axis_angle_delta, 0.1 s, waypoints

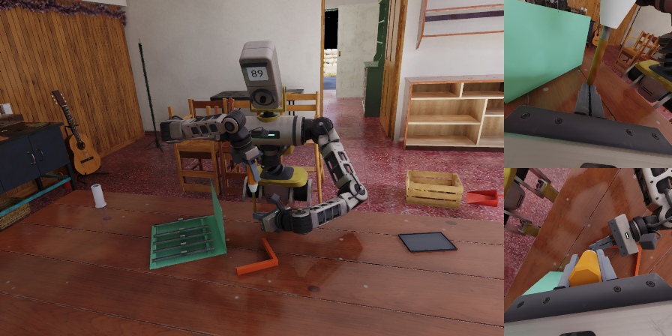R 375 16 984, -18 19 -96, 70 72 1, 33. L 386 22 836, -51 -83 -25, -85 52 0, 2. Base. Camera 1347 304 1417, -89 -27 -37, -26 96 -6

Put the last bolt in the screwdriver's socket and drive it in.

right position: 0.0 0.0 -0.6; rotation: -0.44 -0.57 -0.70 0.6; gripper: 2.3
left position: 0.0 0.0 0.3; rotation: -0.54 -0.40 0.74 0.6; gripper: 0.0
base: 0.0 0.0 0.0
